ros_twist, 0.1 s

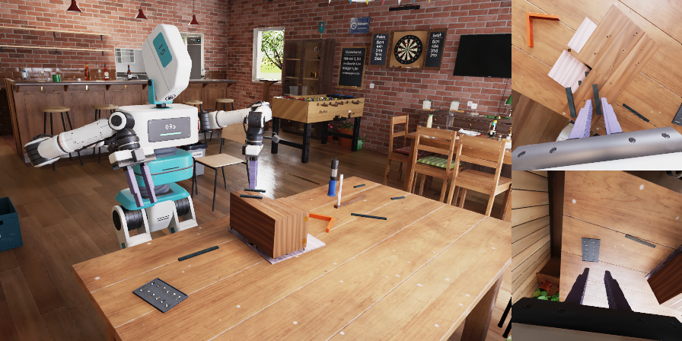R 530 -297 1030, 42 6 -90, -14 99 0, 36. L 526 151 991, 0 0 -100, 63 -78 0, 23. Base. Camera 1509 -729 1457, -71 64 -30, 66 75 4

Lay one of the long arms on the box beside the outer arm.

right_twist: {linear: {x: 0.000, y: 0.000, z: 0.000}, angular: {x: 0.00, y: 0.00, z: 0.00}}
right_gripper: {position: 0.036}
left_twist: {linear: {x: -0.001, y: -0.024, z: 0.000}, angular: {x: -0.06, y: -0.01, z: 0.33}}
left_gripper: {position: 0.023}
cmd_vel: {linear: {x: 0.000, y: 0.000}, angular: {z: 0.00}}
